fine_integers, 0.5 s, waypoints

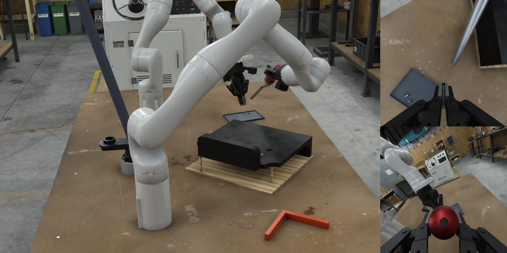R 510 191 242, -18 94 -28, 89 4 -44, 37. L 416 341 104, 19 -33 -92, -67 -73 12, 2. Camera 100 -1606 814, 5 92 -38, 100 -7 -4
51001,19093,24152,-15274,-11319,-6228,3715,41563,34069,10404,26794,-10123,4407,221

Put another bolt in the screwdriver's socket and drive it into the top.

50972,19090,24234,-15259,-11310,-6229,2748,42439,32915,11744,25367,-13455,5629,116
